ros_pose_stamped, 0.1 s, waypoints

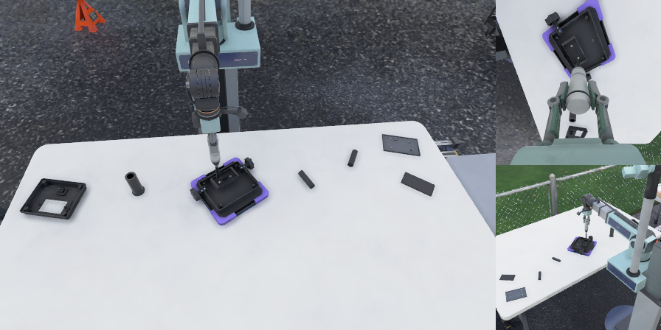R 641 16 265, 0 0 -100, 100 7 0, 34. Base. Camera 1258 71 949, -61 5 -79, 9 100 0
pose: {position: {x: 0.6414, y: 0.0159, z: 0.2646}, orientation: {x: -0.681, y: -0.732, z: -0.001, w: 0.001}}
gripper: {position: 0.0338}
base: {forward: 0.0000, left: 0.0000, turn_left: 0.000}

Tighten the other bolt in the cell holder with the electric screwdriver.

pose: {position: {x: 0.6414, y: 0.0159, z: 0.2576}, orientation: {x: -0.667, y: -0.745, z: -0.003, w: 0.004}}
gripper: {position: 0.0000}
